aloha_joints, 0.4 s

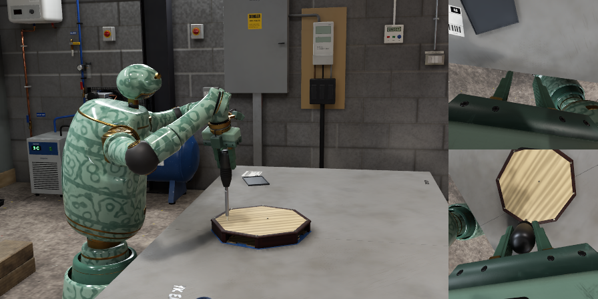R joints 111 74 -67 115 151 -122 27, 465 -321 1007, 14 25 -96, 87 -49 0, 36. L joints 99 66 -64 115 150 -140 83, 468 330 940, 0 0 -100, -34 -94 0, 40. Torso joints 183. Base. Camera 417 -1952 1373, 3 98 -19, 100 -3 -2
[1.726, 1.158, -1.118, 2.011, 2.614, -2.443, 1.452, 0.36, 1.940, 1.289, -1.161, 2.008, 2.627, -2.128, 0.476, 0.33, 0.183, 0.000, 0.000, 0.000]

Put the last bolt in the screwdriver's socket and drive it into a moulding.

[1.726, 1.158, -1.119, 2.012, 2.614, -2.443, 1.452, 0.36, 1.904, 1.338, -1.163, 2.002, 2.613, -2.124, 0.420, 0.23, 0.183, 0.000, 0.000, 0.000]
